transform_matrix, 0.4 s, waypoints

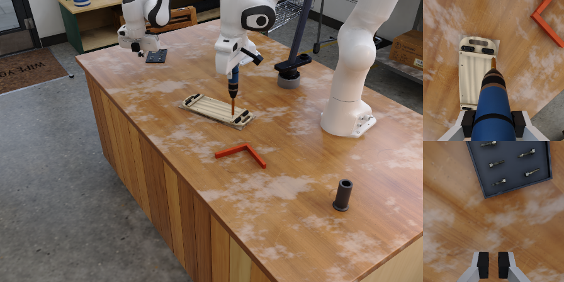R 472 -529 72, -10 -8 -99, -63 77 1, 10. L 401 123 234, 0 1 -100, 87 50 0, 37. Camera 1173 1180 917, -43 -67 -60, -84 55 -2
right matrix: -0.766 -0.634 -0.104 0.472 -0.630 0.773 -0.077 -0.529 0.129 0.006 -0.992 0.072; gripper: 0.010
left matrix: -0.498 0.867 0.002 0.401 0.867 0.498 0.006 0.123 0.004 0.005 -1.000 0.234; gripper: 0.037

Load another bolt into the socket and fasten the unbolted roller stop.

right matrix: -0.286 -0.958 -0.019 0.428 -0.956 0.287 -0.060 -0.556 0.063 0.001 -0.998 0.070
left matrix: -0.499 0.867 0.004 0.401 0.867 0.499 0.006 0.123 0.003 0.007 -1.000 0.233; gripper: 0.000
